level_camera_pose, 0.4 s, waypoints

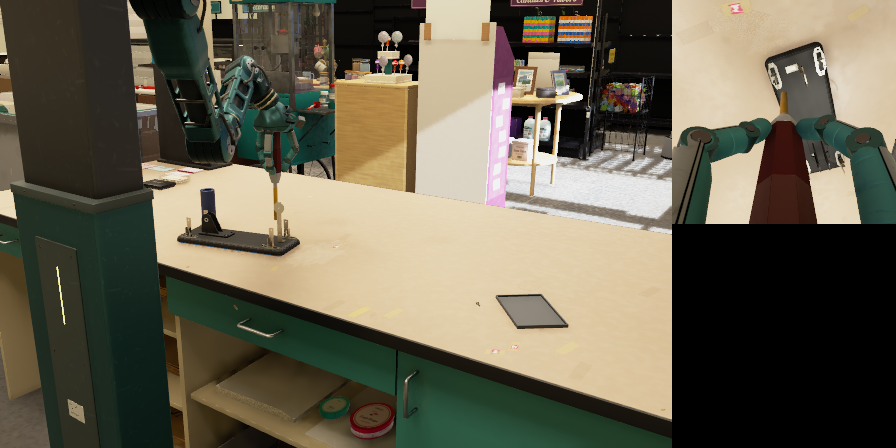R -154 342 1649, 0 100 0, -94 -1 -33, 25, tips 0 -21 152, 18 11 152, -17 10 152. Base. Camera 543, 0 28 96, 100 1 0
R461586662500600500406499467025t500500500i500500500m500500500 B500500500

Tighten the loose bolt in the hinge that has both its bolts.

R461591662500600500406500467010t498522489i471497486m531478476
